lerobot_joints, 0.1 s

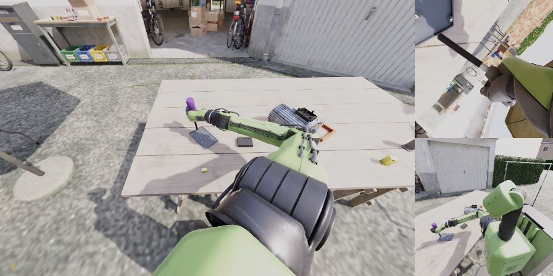R joints -13 63 105 -8 -38, 559 -445 145, 87 -50 -3, 48 85 -24, 0, tips 18 61 119, 15 66 125, 6 41 74, -9 36 68. Torso joints 607. Base. Head -48 50. Camera 102 -58 598, 43 -48 -77, -74 -67 0
{"j1.pos": -13.0, "j2.pos": 63.4, "j3.pos": 104.9, "j4.pos": -8.0, "j5.pos": -37.7, "grip.pos": 0, "thumb_x.pos": 18.4, "thumb_y.pos": 61.3, "thumb_z.pos": 118.5, "index_x.pos": 14.9, "index_y.pos": 65.7, "index_z.pos": 125.2, "middle_x.pos": 5.9, "middle_y.pos": 41.5, "middle_z.pos": 74.4, "ring_x.pos": -9.4, "ring_y.pos": 36.1, "ring_z.pos": 67.5, "t1.pos": 607.4, "forward.pos": 0.0, "left.pos": 0.0, "turn_left.pos": 0.0, "pan.pos": -48.0, "tilt.pos": 49.9}

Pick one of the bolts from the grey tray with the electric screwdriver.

{"j1.pos": -15.4, "j2.pos": 66.8, "j3.pos": 103.4, "j4.pos": -2.6, "j5.pos": -42.1, "grip.pos": 0, "thumb_x.pos": 19.5, "thumb_y.pos": 79.4, "thumb_z.pos": 107.2, "index_x.pos": 21.3, "index_y.pos": 33.4, "index_z.pos": 110.0, "middle_x.pos": 6.0, "middle_y.pos": 41.7, "middle_z.pos": 71.5, "ring_x.pos": -9.7, "ring_y.pos": 38.2, "ring_z.pos": 62.8, "t1.pos": 607.5, "forward.pos": 0.1, "left.pos": 0.0, "turn_left.pos": 0.0, "pan.pos": -47.9, "tilt.pos": 50.0}
